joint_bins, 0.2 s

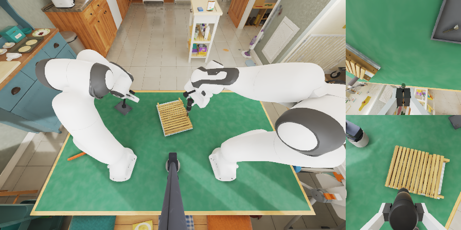R joints 19 -18 7 151 37 56 -118, 382 -122 1020, -23 41 -88, 87 50 0, 36. L joints 26 16 -26 141 71 39 -95, 524 326 852, 13 -49 -86, 57 75 -34, 2. Head 0 60. Camera -94 0 1656, 50 0 -87, 0 -100 0

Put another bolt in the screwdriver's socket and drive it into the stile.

128 128 128 128 128 128 128 84 132 128 124 126 141 140 160 0 128 128
